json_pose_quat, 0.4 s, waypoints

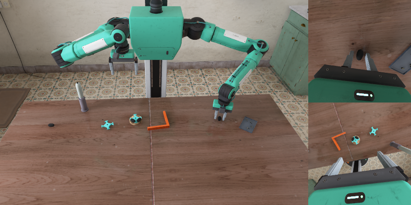R 474 -163 361, 0 0 -100, 0 -100 0, 110. L 462 394 19, -1 0 -100, 28 96 0, 38. Base. Camera 1443 -4 989, -76 -1 -65, 0 100 0
{"right": {"position": [0.474, -0.163, 0.361], "rotation": [0.001, 1.000, 0.000, 0.000], "gripper": 0.110}, "left": {"position": [0.462, 0.394, 0.019], "rotation": [0.003, -0.142, -0.990, -0.002], "gripper": 0.038}, "base": [0.000, 0.000, 0.000]}

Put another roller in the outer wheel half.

{"right": {"position": [0.474, -0.164, 0.361]}, "left": {"gripper": 0.010}, "base": [0.000, 0.001, -0.001]}
